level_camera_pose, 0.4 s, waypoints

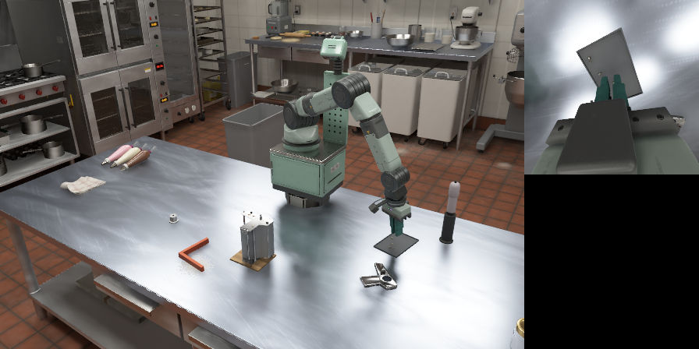R 448 890 1364, 13 99 7, 48 0 -88, 10. Camera 947, -2 43 90, 100 4 0
R612723591513599507548500412010

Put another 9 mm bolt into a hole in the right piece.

R611733590513599505534500406010
